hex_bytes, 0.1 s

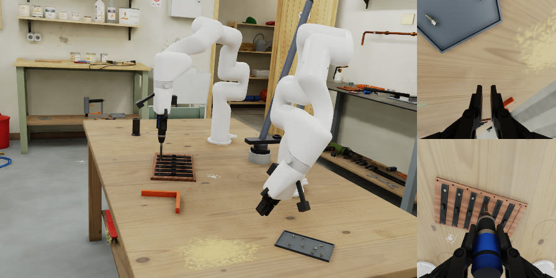R -164 379 1550, 0 100 1, -36 -1 93, 31. L 203 482 1050, -44 90 8, -70 -29 -65, 13. Camera 560, 2 27 96, 100 -7 0

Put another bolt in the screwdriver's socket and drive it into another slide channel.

800800800800800800FFF8A48397D37B8805609DA9
